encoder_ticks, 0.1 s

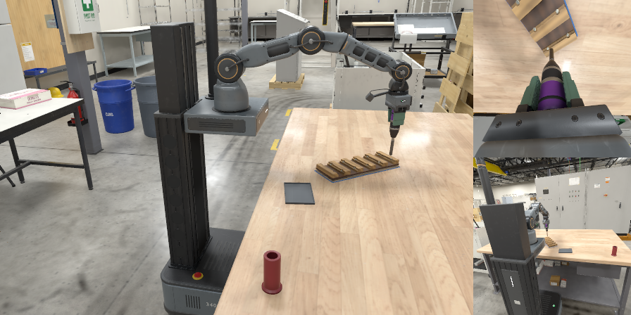R joints -4 66 49 1 62 -11, 690 50 185, 5 2 -100, -26 97 0, 36. Torso joints 584. Base. Camera 436 -1423 616, -23 90 -38, 97 24 -3
1999,2800,2603,2057,2751,1922,36,584,0,0,2048

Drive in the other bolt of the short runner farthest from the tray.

2002,2808,2591,2057,2756,1919,25,584,0,0,2048
